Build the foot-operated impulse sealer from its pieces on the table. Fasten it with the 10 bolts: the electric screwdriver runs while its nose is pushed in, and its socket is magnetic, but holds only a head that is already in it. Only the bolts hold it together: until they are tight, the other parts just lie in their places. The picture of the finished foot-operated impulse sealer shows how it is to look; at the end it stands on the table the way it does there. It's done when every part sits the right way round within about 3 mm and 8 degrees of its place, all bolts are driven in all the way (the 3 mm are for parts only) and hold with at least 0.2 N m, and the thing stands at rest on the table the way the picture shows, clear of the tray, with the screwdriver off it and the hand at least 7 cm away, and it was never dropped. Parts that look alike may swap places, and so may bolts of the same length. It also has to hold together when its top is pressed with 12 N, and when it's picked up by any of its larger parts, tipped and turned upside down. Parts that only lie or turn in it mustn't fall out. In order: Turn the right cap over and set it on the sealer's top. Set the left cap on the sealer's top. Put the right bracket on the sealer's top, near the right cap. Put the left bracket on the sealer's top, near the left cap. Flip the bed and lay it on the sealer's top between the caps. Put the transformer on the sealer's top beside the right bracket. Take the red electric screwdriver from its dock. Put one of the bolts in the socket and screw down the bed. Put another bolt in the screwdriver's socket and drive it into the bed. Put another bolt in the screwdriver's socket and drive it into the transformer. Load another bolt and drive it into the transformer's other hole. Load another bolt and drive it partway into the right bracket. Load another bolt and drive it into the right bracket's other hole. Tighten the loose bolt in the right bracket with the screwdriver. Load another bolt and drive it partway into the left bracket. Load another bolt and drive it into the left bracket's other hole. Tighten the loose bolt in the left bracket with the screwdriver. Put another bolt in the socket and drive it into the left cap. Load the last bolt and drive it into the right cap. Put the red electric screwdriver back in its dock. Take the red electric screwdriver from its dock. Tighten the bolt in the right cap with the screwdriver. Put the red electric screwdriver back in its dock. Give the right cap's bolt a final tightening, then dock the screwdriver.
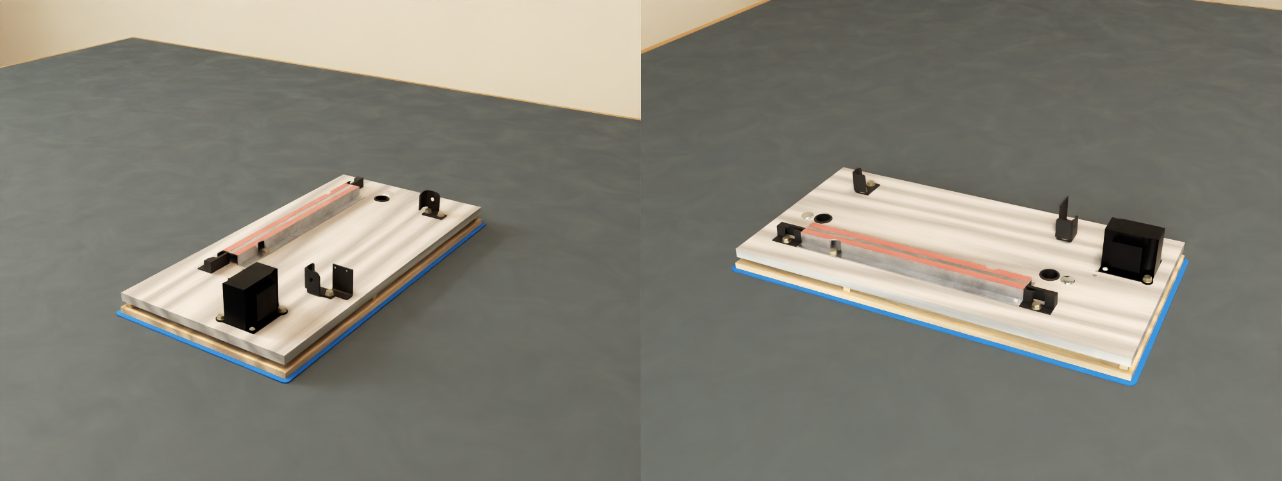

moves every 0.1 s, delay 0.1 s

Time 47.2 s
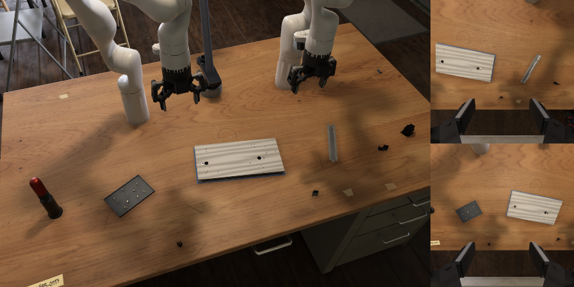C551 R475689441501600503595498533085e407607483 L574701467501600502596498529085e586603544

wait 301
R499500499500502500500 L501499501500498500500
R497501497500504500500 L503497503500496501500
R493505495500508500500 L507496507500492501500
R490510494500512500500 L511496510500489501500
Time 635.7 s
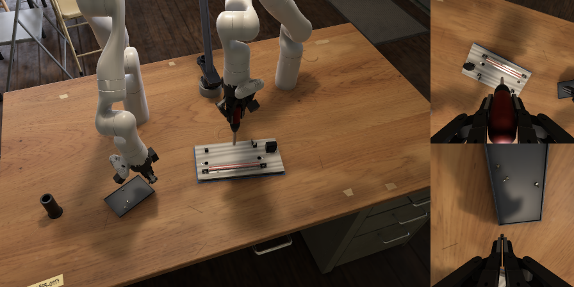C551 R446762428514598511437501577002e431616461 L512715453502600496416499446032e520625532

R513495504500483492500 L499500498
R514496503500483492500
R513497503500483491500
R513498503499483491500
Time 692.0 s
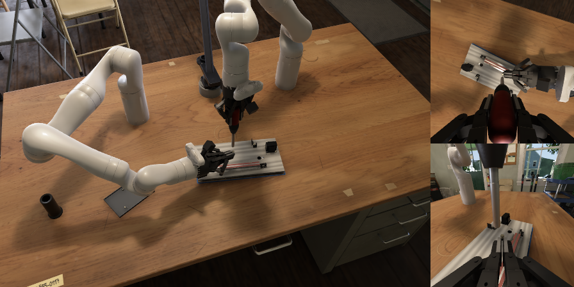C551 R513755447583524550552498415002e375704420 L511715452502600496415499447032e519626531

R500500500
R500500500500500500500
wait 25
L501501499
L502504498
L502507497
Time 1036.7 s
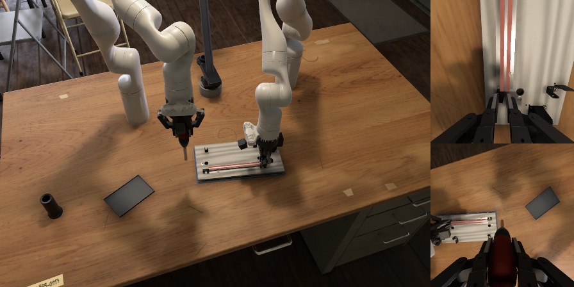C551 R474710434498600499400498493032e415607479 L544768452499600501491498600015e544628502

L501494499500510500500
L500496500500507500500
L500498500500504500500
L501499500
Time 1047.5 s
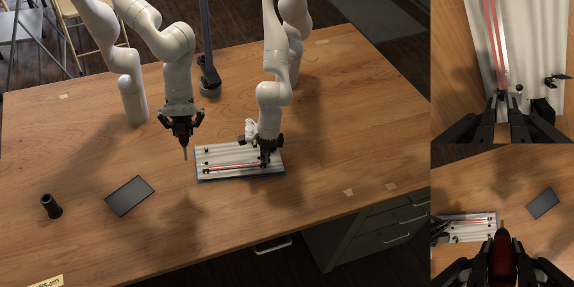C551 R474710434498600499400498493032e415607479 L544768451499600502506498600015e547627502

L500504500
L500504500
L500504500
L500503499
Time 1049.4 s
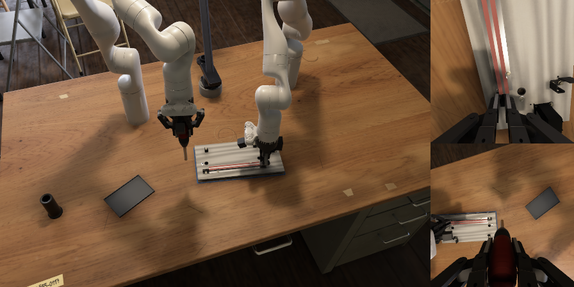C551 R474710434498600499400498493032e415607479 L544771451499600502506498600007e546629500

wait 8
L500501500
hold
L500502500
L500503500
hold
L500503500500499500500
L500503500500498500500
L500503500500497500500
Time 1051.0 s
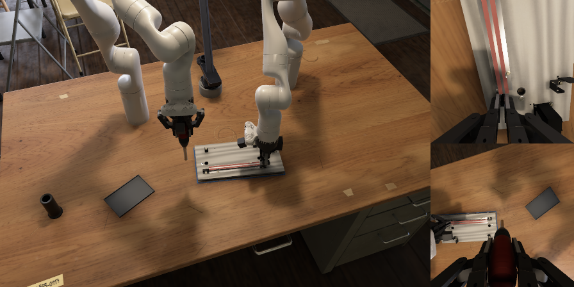C551 R474710434498600499400498493032e415607479 L544771451499600502506498600006e546629500

L500503500500496500500
L500503500500496500500
L499503500500496500500
L499503500500495500500
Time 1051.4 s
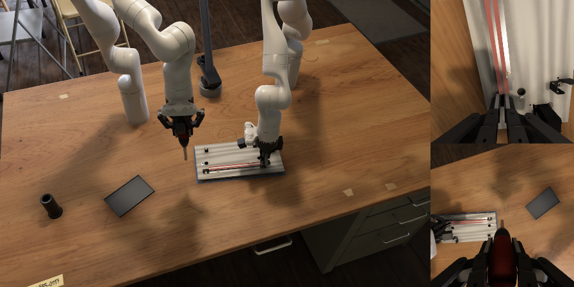C551 R474710434498600499400498493032e415607479 L544771451499600502503499600006e546629500

L499503500500495500500
L499503500500495500500
L499503500500495500500
L499503500500495501500
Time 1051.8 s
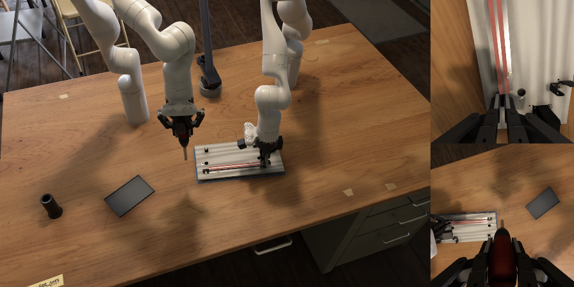C551 R474710434498600499400498493032e415607479 L544771451499600502500498600007e545629500

L499503500500495501500
L500503500500495500500
hold
L500503500500496500500
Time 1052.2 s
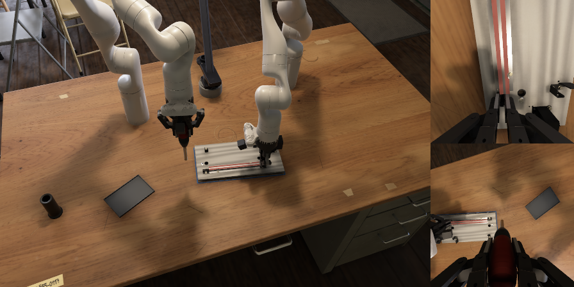C551 R474710434498600499400498493032e415607479 L544771451499600502497498600008e545629500

hold
hold
hold
hold
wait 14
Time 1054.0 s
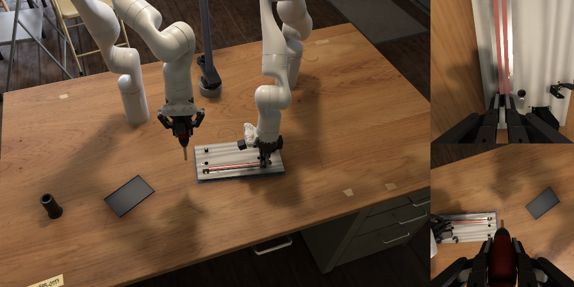C551 R474710434498600499400498493032e415607479 L544771451499600502496498600008e545629501

hold
hold
hold
hold
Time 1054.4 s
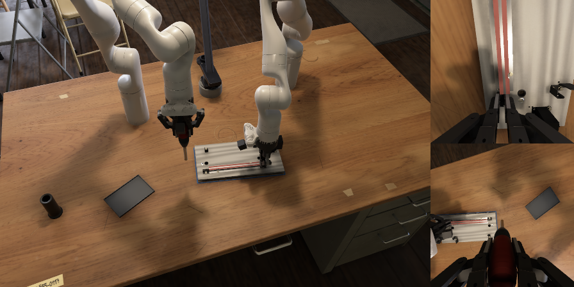C551 R474710434498600499400498493032e415607479 L544771451499600502496498600008e545629501

hold
hold
hold
hold
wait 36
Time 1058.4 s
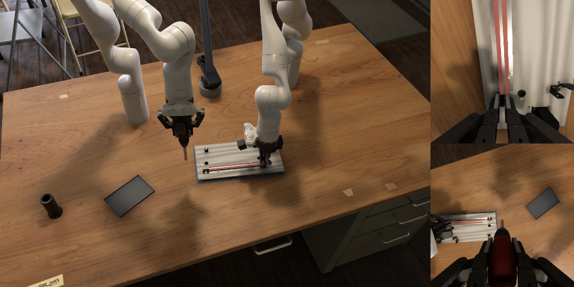C551 R474710434498600499400498493032e415607479 L544771451499600502496498600008e545629501

hold
hold
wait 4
L500503500500498500509
hold
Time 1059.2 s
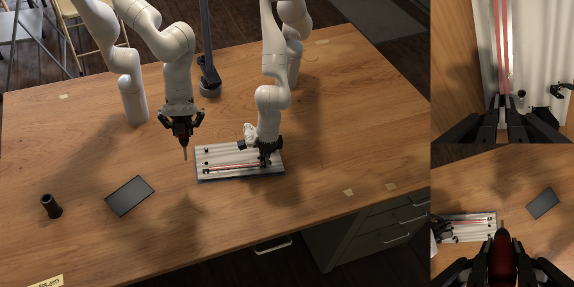C551 R474710434498600499400498493032e415607479 L544771451499600502496498600008e545629501

L500502500500499500515
L500502500500500500507e497502500
L500501499500502500500
L499499500500503500500
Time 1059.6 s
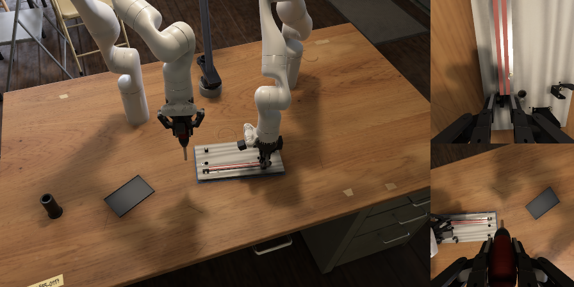C551 R474710434498600499400498493032e415607479 L544772451499600502497498600023e545630500

L500498500500503500500
hold
L500499501500501501500
L500498500
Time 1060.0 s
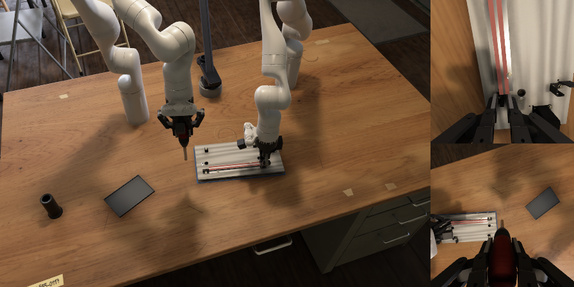C551 R474710434498600499400498493032e415607479 L544771451499600502500498600015e545629501

L501496499
L501493499
L500490500500501499500
L499488500500503500500
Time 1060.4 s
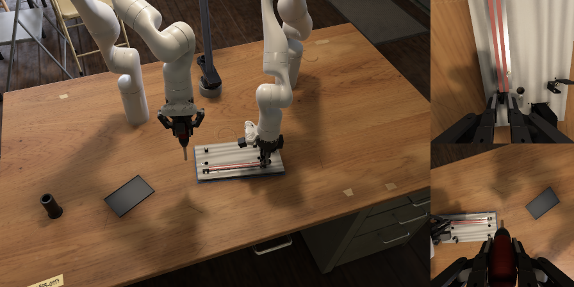C551 R474710434498600499400498493032e415607479 L544769451499600502501498600015e546628501

L499488500500506500500
L501489499500509500500
L499492500500513500500
L500493500501516501500
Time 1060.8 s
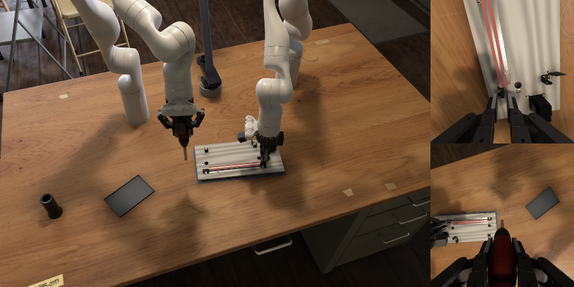C551 R474710434498600499400498493032e415607479 L544764451499600502511498599015e548626504

R501498500 L500493499501517502500
R502497501500501500500 L502493498501517503500e513498498
R506495501500503500500 L502494498502517505500
R512492502500506500500 L503494499504515507500
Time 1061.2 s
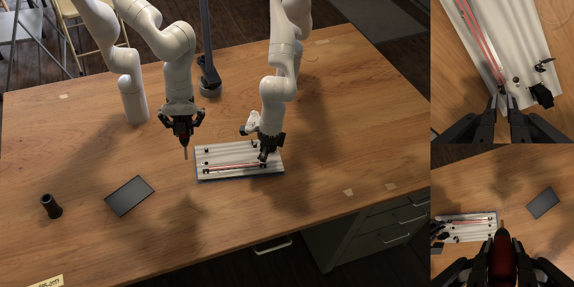C551 R475710434498600499400498494032e415607479 L545761450496600504536498593015e552624503

R520489504500510500500 L503495498506513510500
R530489507500514501500 L503496497507510512500
R538492508500516501500 L504497496508507514511
R543499509500517500500e532504494 L504496496509505515500
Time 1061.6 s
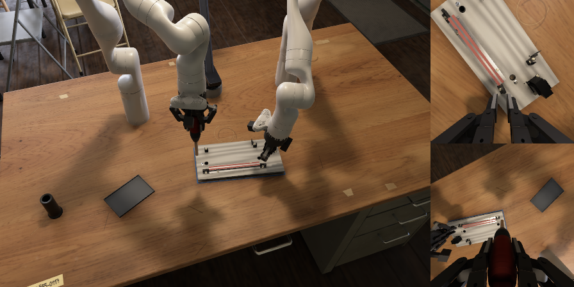C551 R485705436498600499401498511032e420608477 L546759448483598514553497585015e564626498

R545505510499518500500e538503501 L506497496510504516500
R545510510499518500500e542503504 L506498495510503516500
R545512510499518499500e542504506 L506499495510501516500
R544514510500518499500e541507505 L504501496510501516500
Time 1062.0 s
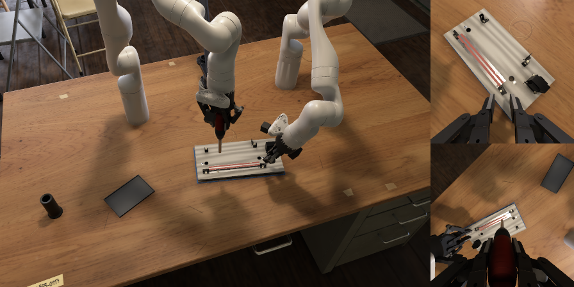C551 R504709440497600499407497537032e436609475 L547758447464589528558498581026e578634488

R544516511500517500500 L506503495511500516500
R543518509499517500500 L505504496511500516500
R542520509500517500500 L505506496511500516500
R540520508500517499500 L504506496511500516500
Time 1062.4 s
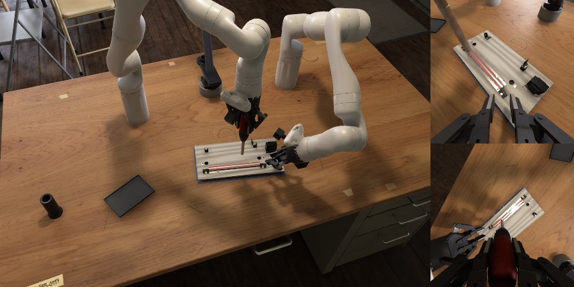C551 R523716444497600500420497560032e453614475 L549759445445573541559499581026e591648478

R536522507500516499500 L504508497511500516500
R530522506499514499500 L503508499511500516500
R523520505500512500500 L501509500512500516500
R516515503500509500500 L500510500512500516500
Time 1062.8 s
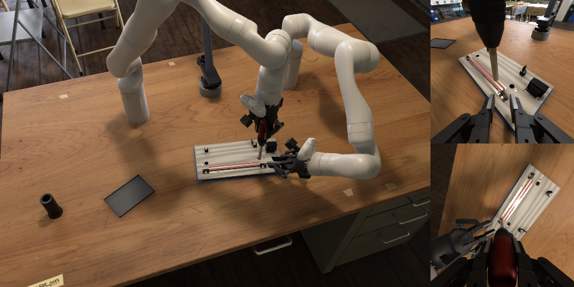C551 R537726447497600501436498577032e467621473 L550761445431552551560500580026e602669469

R510512501500507499500 L500510500511500515500
R506507501500505499500 L499509501510499514500
R503505502 L498507501508499511500
L499506501506500508500
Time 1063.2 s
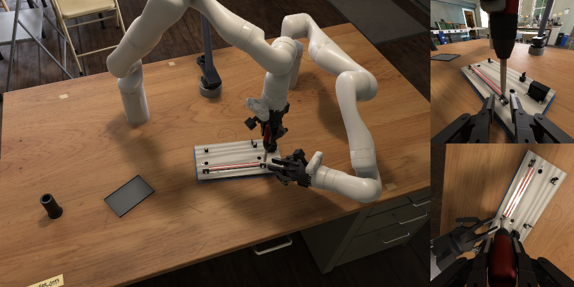C551 R542731448498600501444498583032e472624473 L549765445423529557559500581026e607693464

L499503501504500505500
hold
L499501500501500501500
hold
